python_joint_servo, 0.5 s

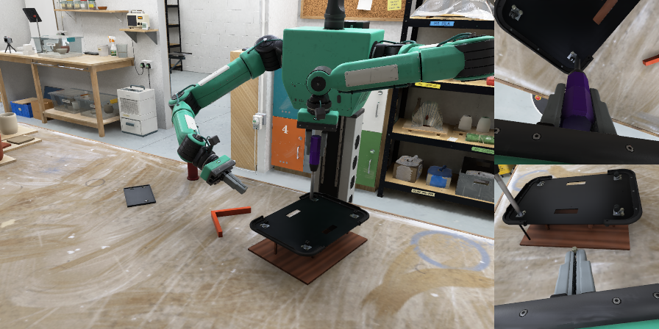R joints 53 39 -69 87 -60 48 -72, 610 -53 125, 0 89 -45, 100 0 0, 2. L joints 103 37 -106 118 -82 78 91, 483 123 240, -4 -1 -100, 23 -97 0, 29. Torso joints 656. Base. Camera 1539 510 650, -80 -47 -38, -51 86 1
right.servo_j([0.924, 0.673, -1.213, 1.522, -1.042, 0.840, -1.252])
right.gripper.move(0.002)
left.servo_j([1.799, 0.648, -1.853, 2.052, -1.437, 1.357, 1.590])
left.gripper.move(0.029)
torso.move(0.656)
base.move(0.000, 0.000, 0.000)

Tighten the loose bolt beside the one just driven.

right.gripper.move(0.003)
left.servo_j([1.792, 0.645, -1.848, 2.046, -1.432, 1.366, 1.517])
left.gripper.move(0.000)
